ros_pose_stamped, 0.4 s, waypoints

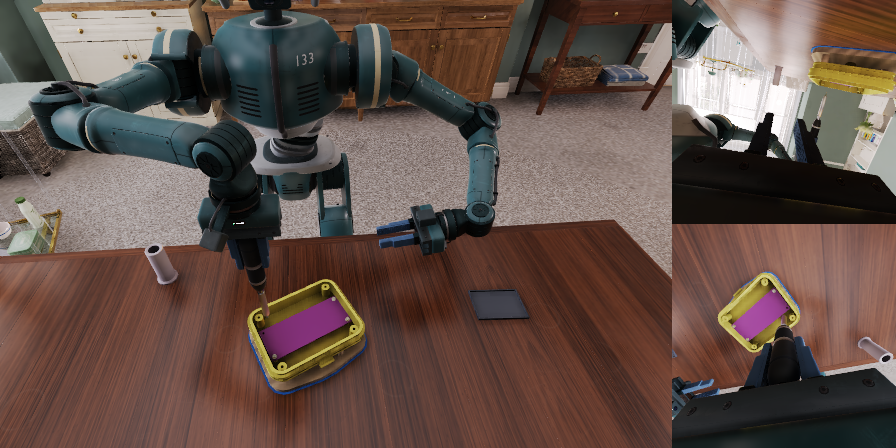R 495 -43 1014, -1 0 -100, 0 -100 0, 30. L 347 212 899, -1 -98 -18, 100 -1 0, 30. Base. Camera 897 65 1462, -73 6 -68, 8 100 0
right_pose: {position: {x: 0.4952, y: -0.0427, z: 1.0144}, orientation: {x: -1.000, y: 0.000, z: 0.004, w: 0.002}}
right_gripper: {position: 0.0298}
left_pose: {position: {x: 0.3470, y: 0.2124, z: 0.8991}, orientation: {x: 0.544, y: 0.542, z: -0.455, w: 0.451}}
left_gripper: {position: 0.0297}
base: {forward: 0.0000, left: 0.0000, turn_left: 0.000}

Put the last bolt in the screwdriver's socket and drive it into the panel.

right_pose: {position: {x: 0.5077, y: -0.0539, z: 0.9924}, orientation: {x: -1.000, y: 0.000, z: 0.003, w: 0.002}}
right_gripper: {position: 0.0000}
left_pose: {position: {x: 0.3468, y: 0.2124, z: 0.8993}, orientation: {x: 0.544, y: 0.541, z: -0.454, w: 0.453}}
